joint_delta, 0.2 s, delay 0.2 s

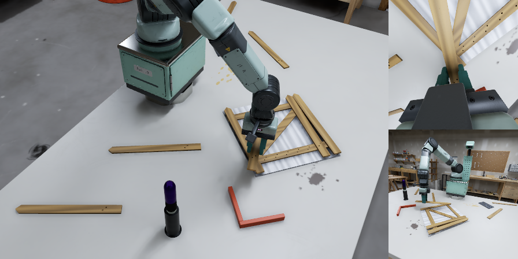R joints 44 56 35 105 -52 37 -83, 450 -177 90, 0 0 -100, 96 29 0, 26. Camera 680 -920 958, -36 59 -72, 85 52 0

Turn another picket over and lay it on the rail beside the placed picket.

R413544542430481559451497
